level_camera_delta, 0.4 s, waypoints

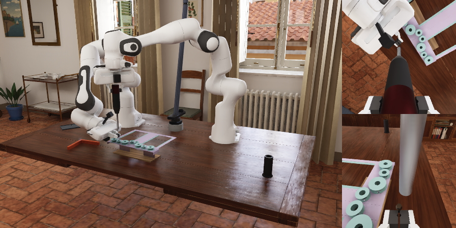R -289 535 1524, 87 30 -39, -40 -2 -91, 2. L -279 293 1516, 0 100 0, 91 0 41, 37. Camera 669, 0 27 96, 100 1 0

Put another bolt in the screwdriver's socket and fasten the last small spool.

R499496492498507492498 L500499500500500500490
